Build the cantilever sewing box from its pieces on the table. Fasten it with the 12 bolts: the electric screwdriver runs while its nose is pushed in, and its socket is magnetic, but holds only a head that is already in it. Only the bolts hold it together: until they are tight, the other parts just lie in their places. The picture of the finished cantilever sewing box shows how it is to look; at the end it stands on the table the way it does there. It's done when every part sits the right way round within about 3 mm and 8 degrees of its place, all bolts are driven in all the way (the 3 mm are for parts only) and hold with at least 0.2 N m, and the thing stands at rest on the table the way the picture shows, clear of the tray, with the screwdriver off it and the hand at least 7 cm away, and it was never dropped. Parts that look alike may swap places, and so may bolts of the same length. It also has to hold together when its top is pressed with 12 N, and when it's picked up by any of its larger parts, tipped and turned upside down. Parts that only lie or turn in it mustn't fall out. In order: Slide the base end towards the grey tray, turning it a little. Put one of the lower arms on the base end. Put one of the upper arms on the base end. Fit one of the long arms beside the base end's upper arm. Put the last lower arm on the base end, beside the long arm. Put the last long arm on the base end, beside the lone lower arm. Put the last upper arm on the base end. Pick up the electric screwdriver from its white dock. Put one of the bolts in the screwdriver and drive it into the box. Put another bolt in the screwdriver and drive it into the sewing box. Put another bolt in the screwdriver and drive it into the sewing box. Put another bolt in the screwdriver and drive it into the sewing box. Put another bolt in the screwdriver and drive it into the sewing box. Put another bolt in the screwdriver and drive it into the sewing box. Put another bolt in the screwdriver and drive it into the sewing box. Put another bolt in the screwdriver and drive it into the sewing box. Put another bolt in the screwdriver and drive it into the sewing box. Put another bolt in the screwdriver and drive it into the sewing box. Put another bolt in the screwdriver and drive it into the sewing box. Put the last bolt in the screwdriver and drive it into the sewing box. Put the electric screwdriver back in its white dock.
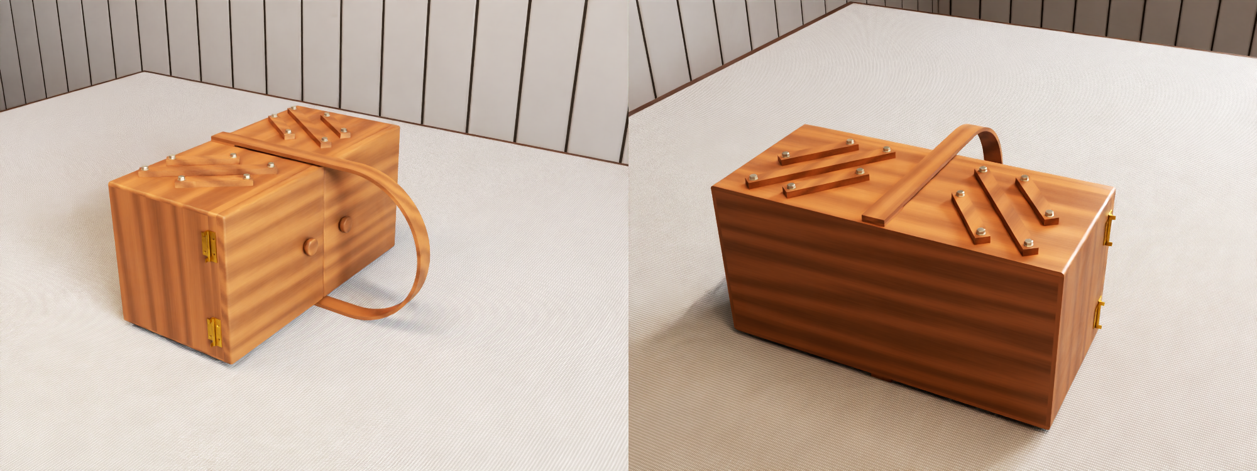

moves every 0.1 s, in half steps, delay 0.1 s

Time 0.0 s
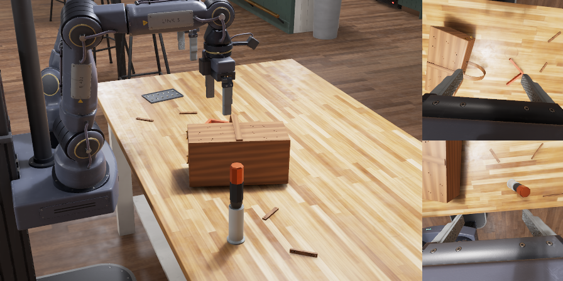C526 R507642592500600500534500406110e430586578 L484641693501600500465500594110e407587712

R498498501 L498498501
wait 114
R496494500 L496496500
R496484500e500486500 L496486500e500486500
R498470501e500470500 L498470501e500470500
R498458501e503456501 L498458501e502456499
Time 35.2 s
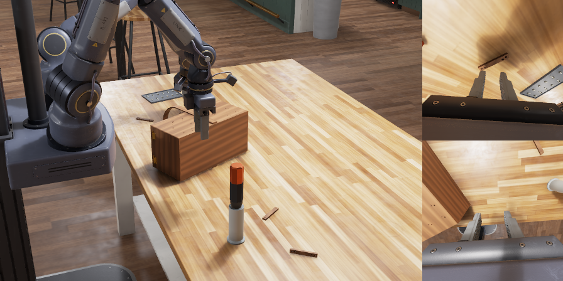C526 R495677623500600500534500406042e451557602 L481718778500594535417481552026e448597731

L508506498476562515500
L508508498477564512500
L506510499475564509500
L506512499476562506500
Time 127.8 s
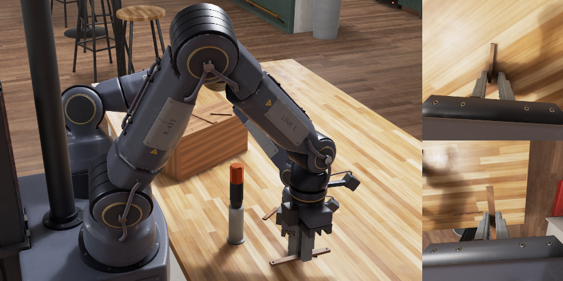C526 R548677484500600500535500406010e501561457 L554727553500600500470500405020e507617590

hold
hold
hold
hold
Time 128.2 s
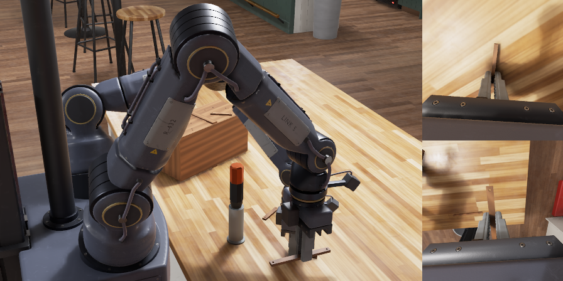C526 R548677484500600500535500406010e501561457 L554727553501600500470500405005e507616590

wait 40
R496494500 L498496501
R496484500 L498484501
R496470500 L497466499
R496452500 L496446502
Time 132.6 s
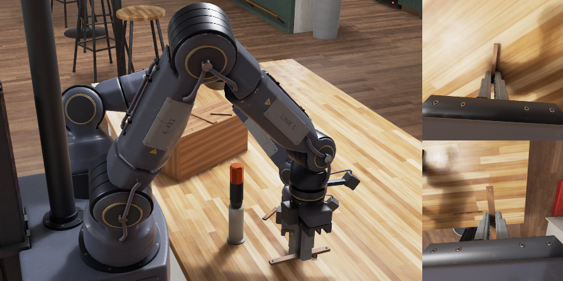C526 R548676484500600500535500406010e500561457 L554725553501600500470500405005e507615590

R496442500 L497428504
R498450501 L499412503
R500466500 L500406500
R500482500 L499402503
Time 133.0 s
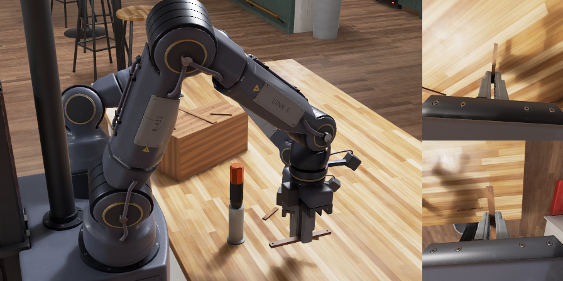C526 R548665484501600500535500406010e493558455 L554710553501600500470500405005e503606593

L497404504
L498408501
L499418498
L499440498
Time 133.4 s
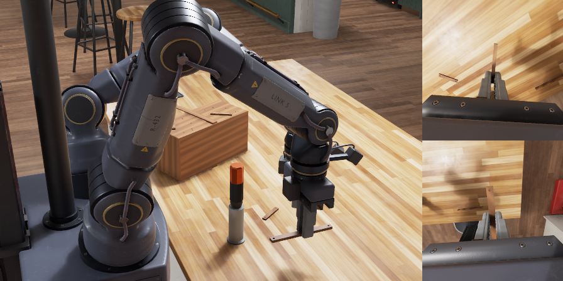C526 R548663484500600500535500406010e492558455 L554689554501600500470500405005e497594595

L497460499
L496482500
hold
hold
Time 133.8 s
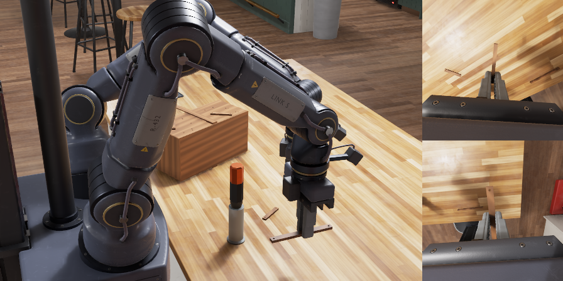C526 R548663484500600500535500406010e492558455 L554680553501600500470500405005e495590595

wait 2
B500504500
B500511500
B500519500
B500528500
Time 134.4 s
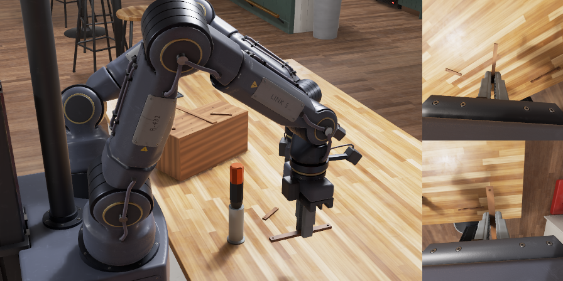C526 R547663485500600501535500406010e491558457 L553680555501600500470500405005e494590597

B500536500
B500543499
B500549499
B499554500
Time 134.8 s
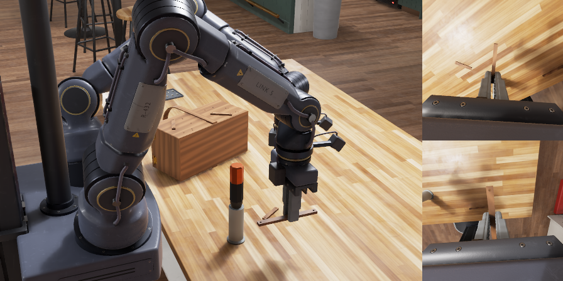C526 R542663500500600500535500406010e485558471 L548680569501600500470500405005e489590611

B499560500
B500564500
B500567499
B500569499
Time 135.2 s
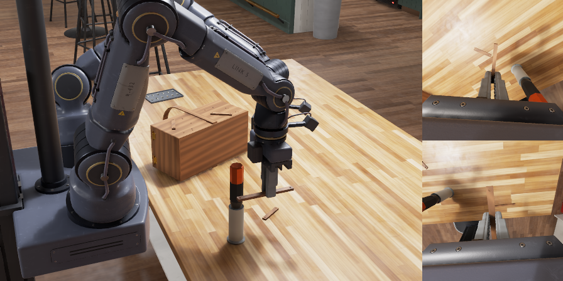C526 R532663524500600500535500406010e476558495 L538680593501600500470500405005e479590635

R496498502 B500568500
B500570500
B499567499
B499565499
